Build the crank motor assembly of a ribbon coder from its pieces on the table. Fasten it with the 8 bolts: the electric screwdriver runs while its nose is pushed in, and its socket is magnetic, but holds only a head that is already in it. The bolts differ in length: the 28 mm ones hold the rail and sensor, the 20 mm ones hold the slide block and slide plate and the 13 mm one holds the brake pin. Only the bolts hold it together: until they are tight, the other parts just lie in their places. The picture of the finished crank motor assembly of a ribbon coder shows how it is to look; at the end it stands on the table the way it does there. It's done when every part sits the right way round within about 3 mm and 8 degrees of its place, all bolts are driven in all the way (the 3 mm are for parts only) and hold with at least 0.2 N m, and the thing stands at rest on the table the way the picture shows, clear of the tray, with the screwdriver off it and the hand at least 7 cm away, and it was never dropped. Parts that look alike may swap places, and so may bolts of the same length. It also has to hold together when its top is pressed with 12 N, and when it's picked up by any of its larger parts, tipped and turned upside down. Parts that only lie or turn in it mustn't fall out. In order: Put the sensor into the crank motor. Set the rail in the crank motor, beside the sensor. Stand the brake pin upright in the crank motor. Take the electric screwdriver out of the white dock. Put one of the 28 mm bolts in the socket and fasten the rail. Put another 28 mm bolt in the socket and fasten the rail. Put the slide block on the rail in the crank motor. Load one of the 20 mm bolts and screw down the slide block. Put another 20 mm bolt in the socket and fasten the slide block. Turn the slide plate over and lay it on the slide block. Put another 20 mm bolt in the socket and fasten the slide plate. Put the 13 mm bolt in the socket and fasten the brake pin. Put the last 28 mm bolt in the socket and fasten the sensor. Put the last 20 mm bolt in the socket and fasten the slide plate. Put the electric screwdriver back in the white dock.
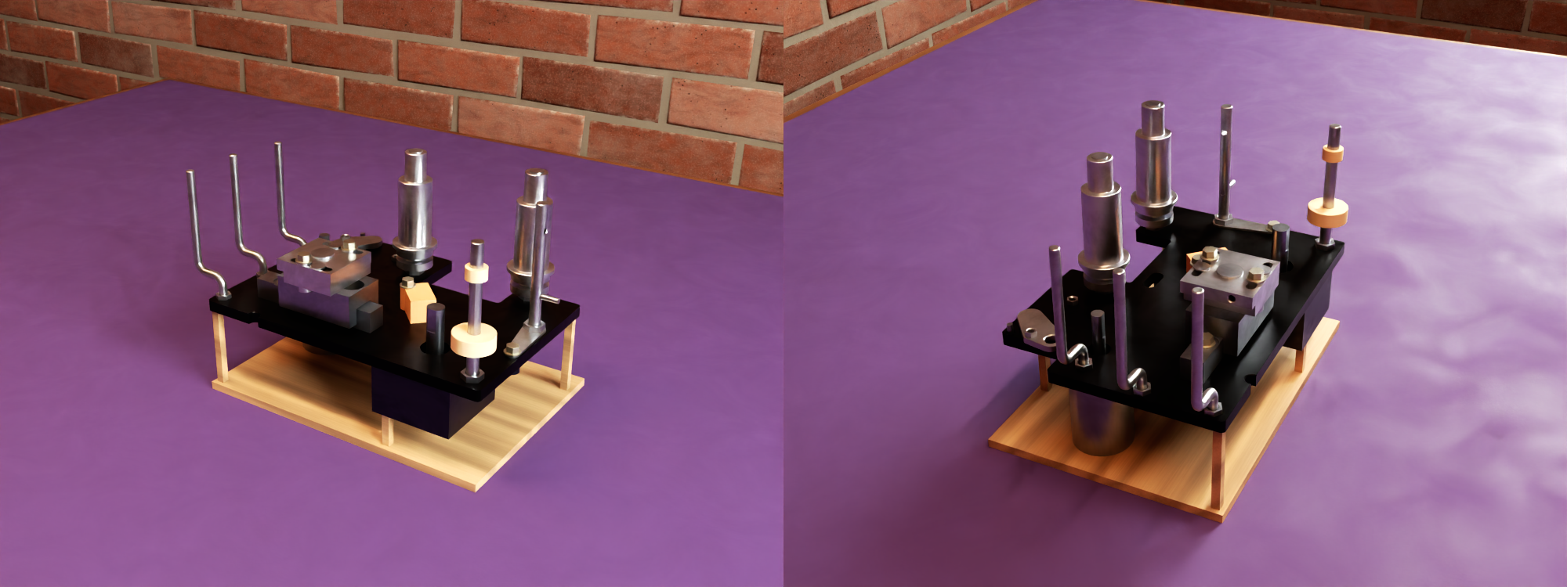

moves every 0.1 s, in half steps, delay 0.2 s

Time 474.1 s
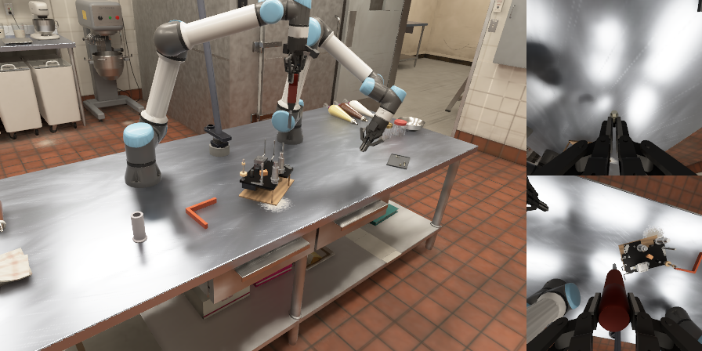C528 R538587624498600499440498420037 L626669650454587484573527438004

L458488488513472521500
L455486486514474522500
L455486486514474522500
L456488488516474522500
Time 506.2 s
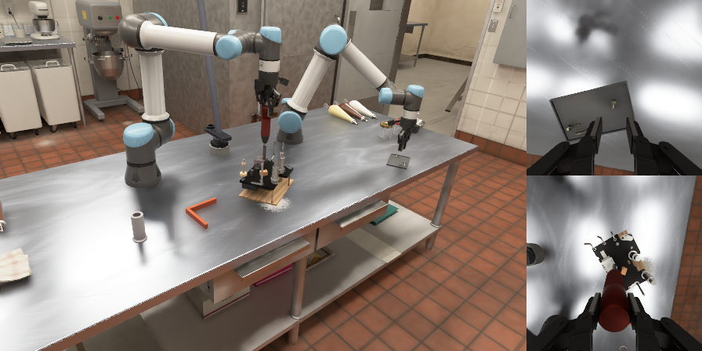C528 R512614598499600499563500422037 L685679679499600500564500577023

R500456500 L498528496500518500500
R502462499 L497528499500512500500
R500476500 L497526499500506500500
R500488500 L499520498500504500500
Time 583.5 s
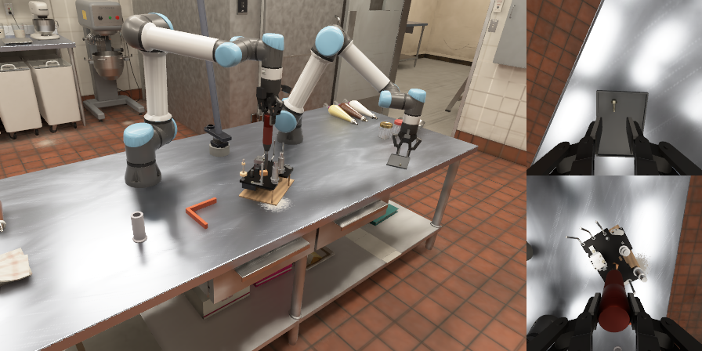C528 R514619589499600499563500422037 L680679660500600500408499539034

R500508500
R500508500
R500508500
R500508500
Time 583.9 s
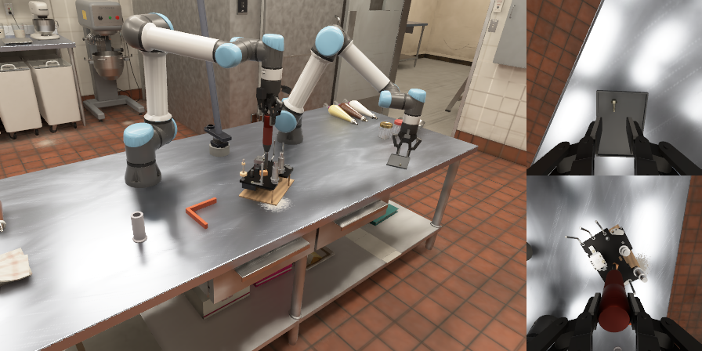C528 R514619589499600499563500422037 L680679660500600500408499539034

R500508500
R500508500
R500510500
hold
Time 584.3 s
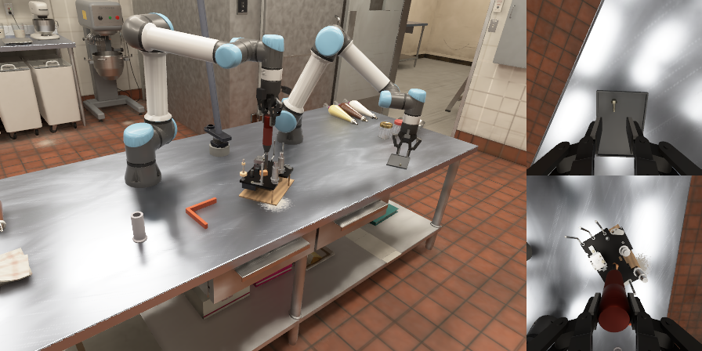C528 R514620589499600499563500422037 L680679660500600500408499539034

hold
R500508500
R500510500
hold
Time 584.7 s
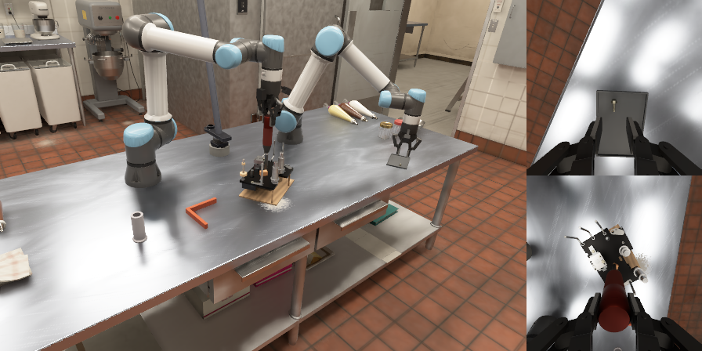C528 R514620589499600499563500422037 L680679660500600500408499539034

hold
hold
R500510500
hold
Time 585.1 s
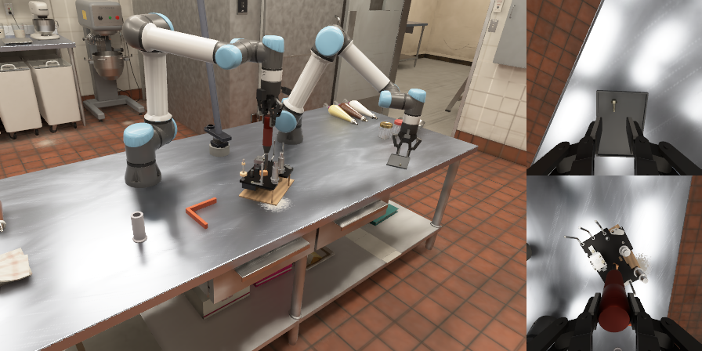C528 R514620589499600499563500422037 L680679660500600500408499539034

hold
hold
R500510500
hold
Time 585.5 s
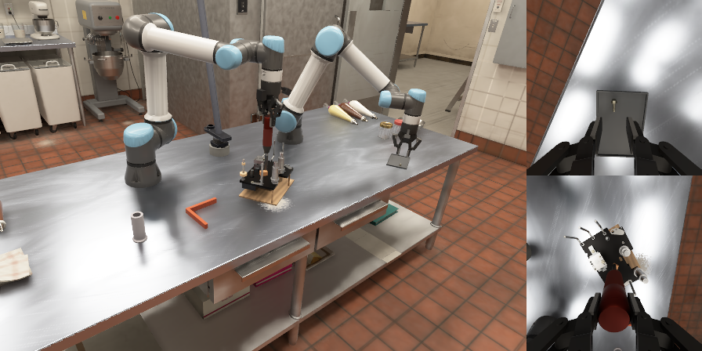C528 R514620588499600499563500422037 L680679660500600500408499539034

hold
hold
R500510500
hold
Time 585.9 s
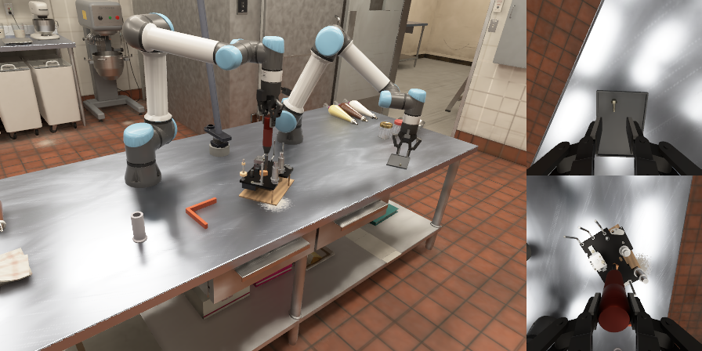C528 R514621588499600499563500422037 L680679660500600500408499539034

hold
hold
hold
hold
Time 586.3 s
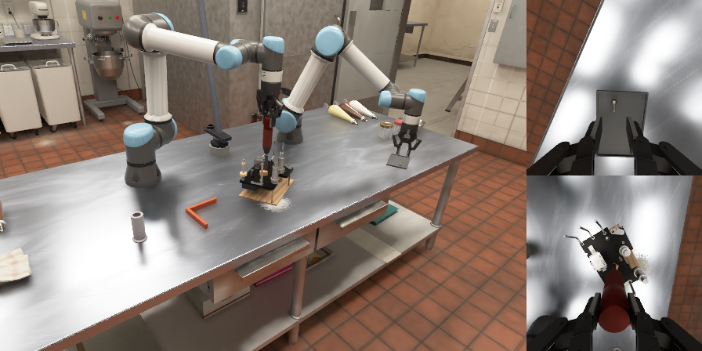C528 R514621588499600499563500423037 L680679660500600500408500539034

hold
hold
hold
hold
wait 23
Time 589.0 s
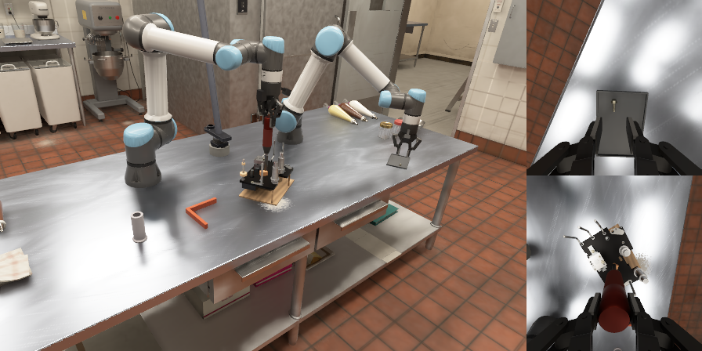C528 R514621588499600499563500422037 L680679660500600500408499539034

hold
hold
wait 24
R498504501 L500506500500500500480
R498490501 L501524502
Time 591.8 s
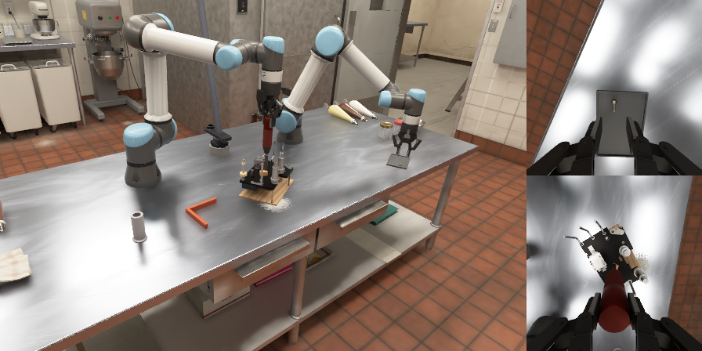C528 R514621588499600499563500422037 L680679660500600500408499539034

R498474501 L501540502
R500464500 L501542502
R501456502 L502534499
R500468500 L500522500
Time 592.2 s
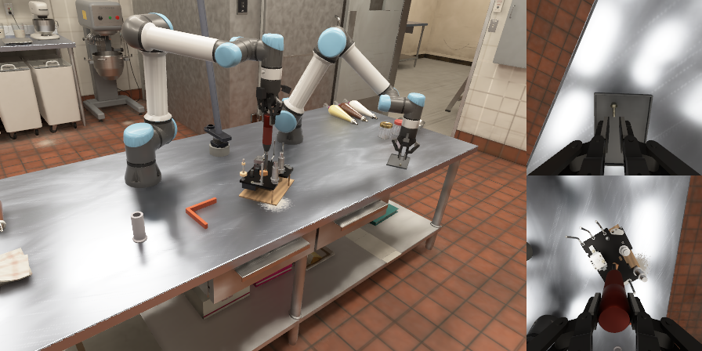C528 R514618589499600499563500422037 L680685660499600501408499539014

R500482500 L498514501
R502490499 L500508500
R500492500 L500508500
R500494500 L500506500
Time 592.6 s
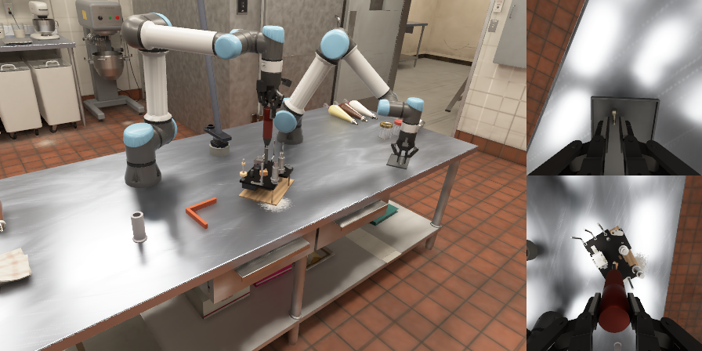C528 R514612589499600499563500422037 L680689660500600500408499539014

R500494500
hold
hold
hold
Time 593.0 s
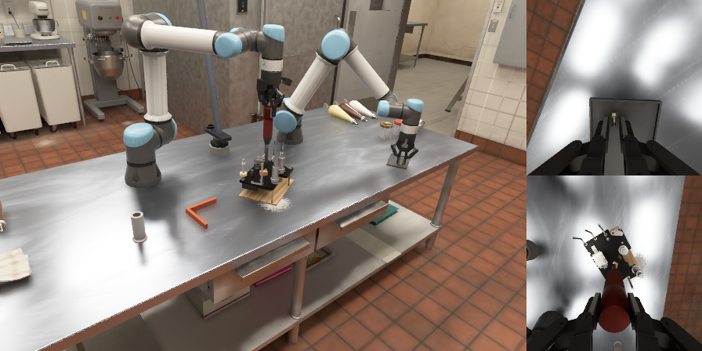C528 R514611589499600499563500422037 L680690660500600500408499539014

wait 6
L500500500500500500486
hold
hold
hold
hold
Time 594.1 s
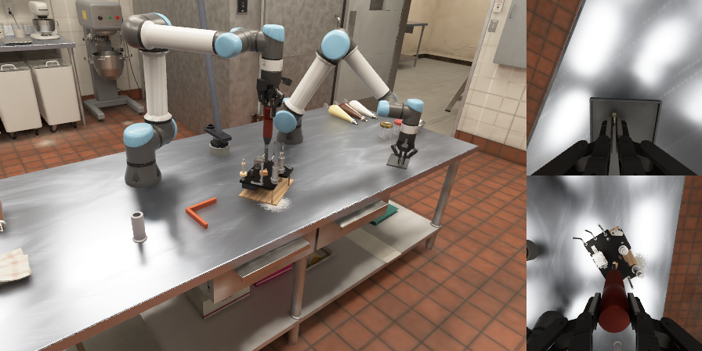C528 R514611589499600499563500422037 L680690660500600500408499539004

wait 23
R503496501 L500498500
R516492513 L497480497
R531484528 L488458497498500501500
R549476544 L463448490492504506500
R561472557 L435456484484506513500
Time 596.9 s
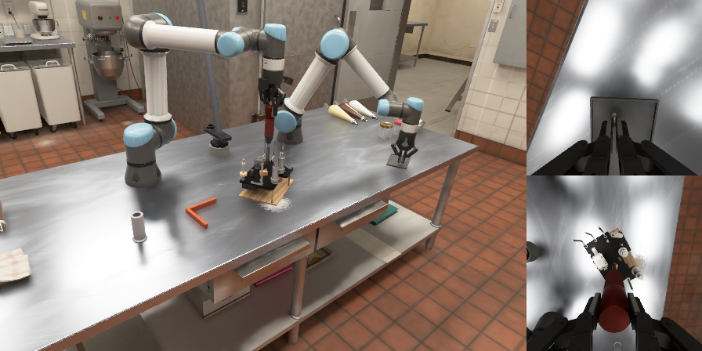C528 R517610591499600499563500422037 L679686660500600500408500539004

R568472562 L413468478477508518500
R570472563 L403480476473510523500
R572472567 L399484478472510525500
R573472569 L397482478472510525500
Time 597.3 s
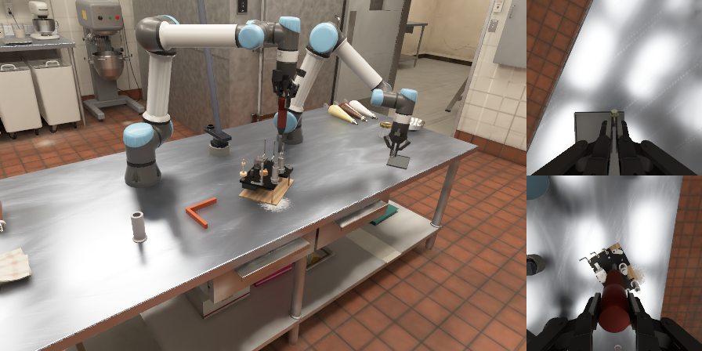C528 R532604605499600498563500422037 L662678655488598485411496545004

R572474567 L397480477471510523500
R572476567 L393478474469510524500
R565478561 L392480472472510525500
R558480556 L394480471472512525500
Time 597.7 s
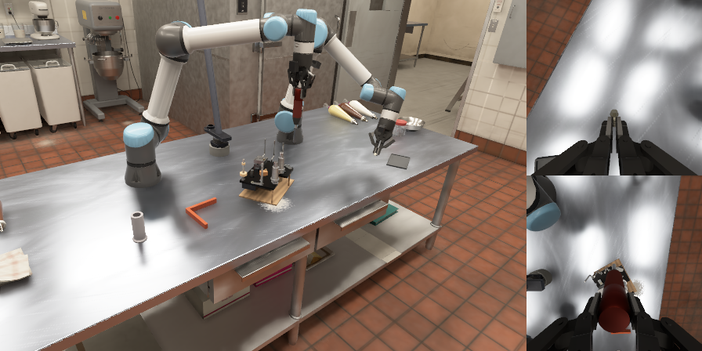C528 R547598620499600498563499422037 L639674650471590466416493553004

R548492542 L397482472471512523500
R536506528 L399482473469510524500
R520512516 L398480476471510523500
R509510505 L397480478472510525500
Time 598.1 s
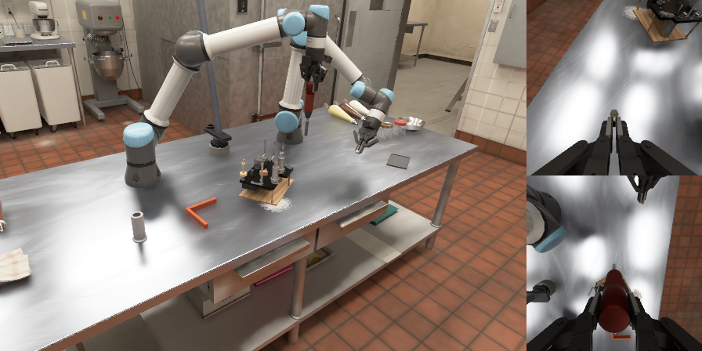C528 R558597629499600498563500422037 L616670644454575452422491561004

R503508501 L395480477472512525500
R501506502 L396480475471512523500
L398478474471510523500
L398476474469510524500
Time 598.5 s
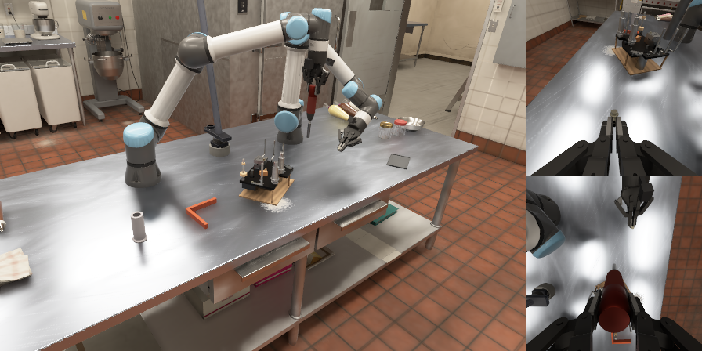C528 R559599630499600499563500422037 L594665639439555443428493569004

R500498500 L401478477471512523500
L404480480473510523500
L419482482476508521500
L433486485481508517500
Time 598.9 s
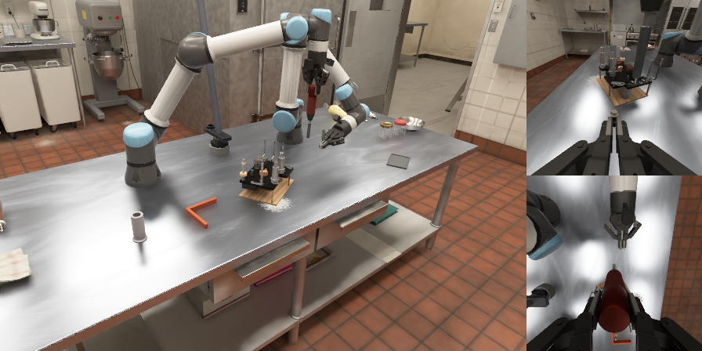C528 R560599631499600499563500422037 L574661634429534439434496575004

L452490490486506513500
L469494494491502508500
L486496497495502504500
hold
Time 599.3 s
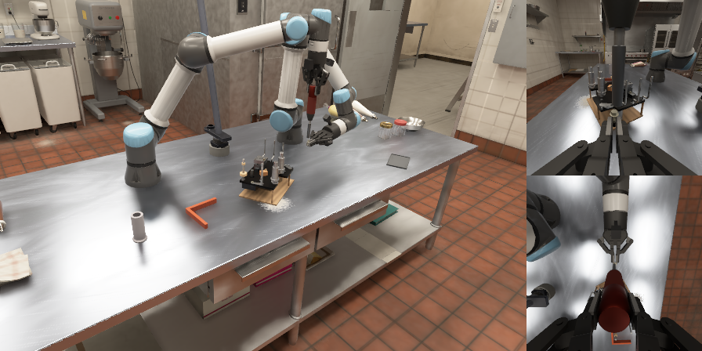C528 R560599631499600499563500422037 L561658631423518439438500578004

hold
L500500500
hold
hold
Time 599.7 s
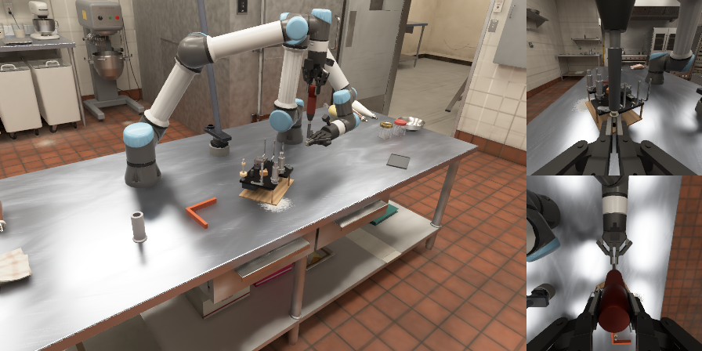C528 R560599631499600499563500422037 L560658631423517439438500578004

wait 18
R499500498
R494504496
R493506494
R495504498
R498504501
R500502500
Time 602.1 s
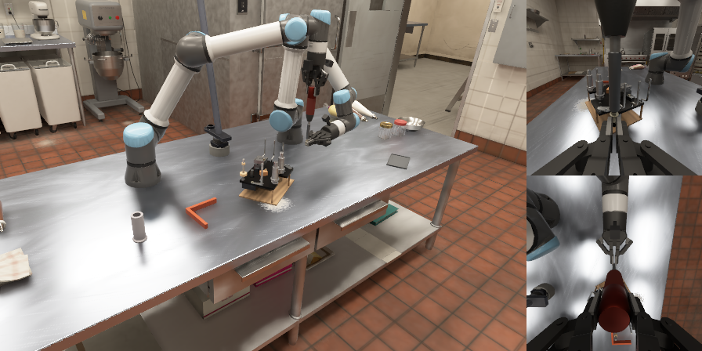C528 R559601630499600499563500422037 L560658631423517439438500578004

R500502500500506500500
R500500500500520500500
R502500499500532500500
R502500499500538500500
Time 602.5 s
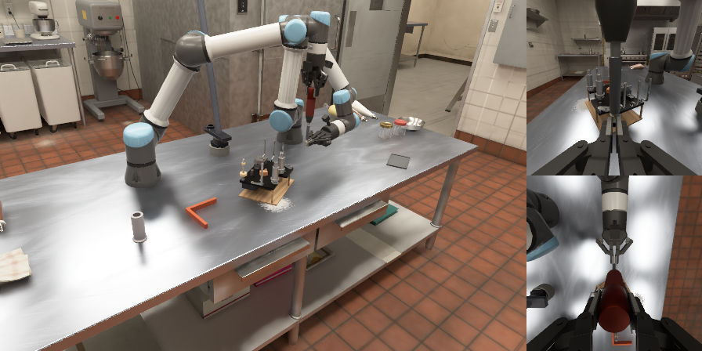C528 R558602630499600499560500420037 L560658631423517439438500578004

R501500497500540500500
R499500498500538500500
R500500500500538500500
R501500502500538500500
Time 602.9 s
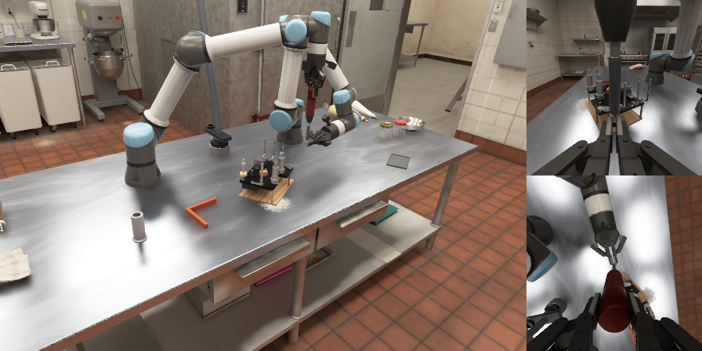C528 R559602630499600499534500406037 L560658631423517439438500578004

R501500502500538500500
R500500500500538500500
R500500500500538500500
R500500500500538500500
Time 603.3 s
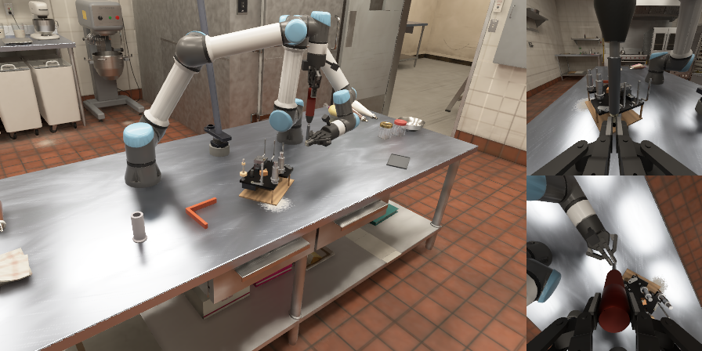C528 R559602630499600499506499400037 L560658631423517439438500579004

R500500500500536500500
R502500499500538500500
R502500499500538500500
R502500499500538500500
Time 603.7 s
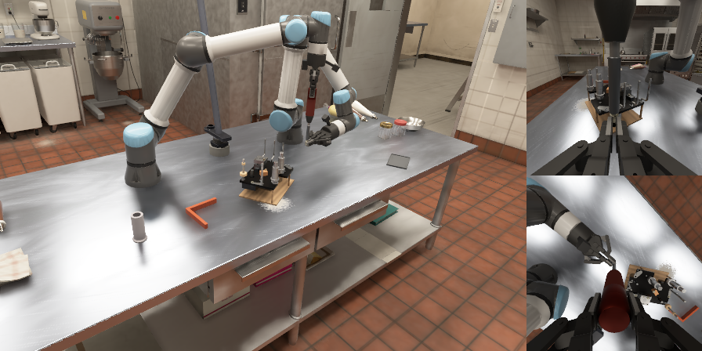C528 R559602630498600499477499403037 L560658631423517439438500579004

R500500500500538500500
R500500500499538498500
R500500500499530498500
R500502500500516500500
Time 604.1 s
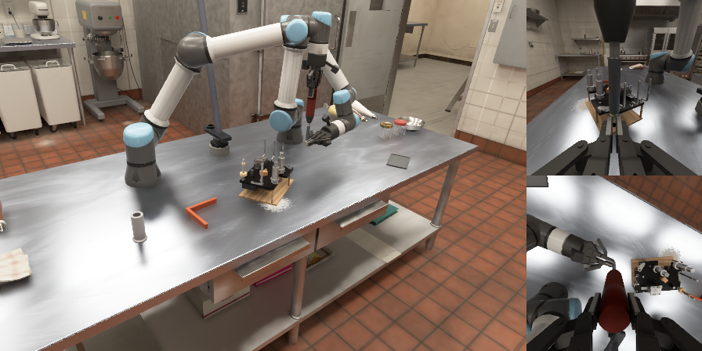C528 R559602630498600499453498412037 L560658631423517439438500578004

hold
R500498500
hold
hold
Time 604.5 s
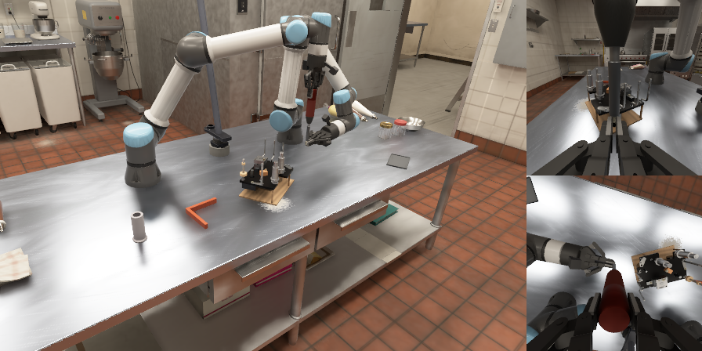C528 R559603630498600499440498420037 L560658631423517439438500578004

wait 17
L499500498500500500514
L499500498500500500512
L500500500
hold
